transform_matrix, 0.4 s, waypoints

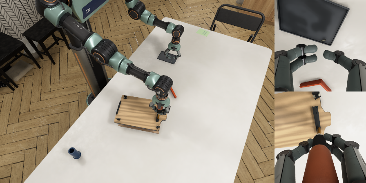R 656 -243 195, -1 -2 -100, 97 24 -1, 18, tips 0 -22 145, 12 15 146, -12 12 146. L 497 277 51, -3 -14 -99, 95 31 -7, 11, tips 0 15 129, 12 -14 131, -12 -13 131. Base. Camera 829 -682 1088, -32 45 -83, 85 52 -5
right matrix: -0.238 0.971 -0.006 0.656 0.971 0.238 -0.015 -0.243 -0.014 -0.009 -1.000 0.195; gripper: 0.018; thumb: 0.000 -0.022 0.145; index: 0.012 0.015 0.146; middle: -0.012 0.012 0.146
left matrix: -0.318 0.948 -0.030 0.497 0.939 0.311 -0.145 0.277 -0.128 -0.074 -0.989 0.051; gripper: 0.011; thumb: 0.000 0.015 0.129; index: 0.012 -0.014 0.131; middle: -0.012 -0.013 0.131
base: 0.000 0.000 0.000

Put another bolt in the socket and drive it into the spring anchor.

right matrix: -0.238 0.971 -0.005 0.655 0.971 0.237 -0.015 -0.243 -0.014 -0.009 -1.000 0.193; gripper: 0.003; thumb: 0.000 0.009 0.130; index: 0.012 -0.010 0.133; middle: -0.012 -0.012 0.134
left matrix: -0.318 0.948 -0.031 0.497 0.940 0.311 -0.144 0.277 -0.127 -0.075 -0.989 0.051; thumb: 0.000 0.015 0.130
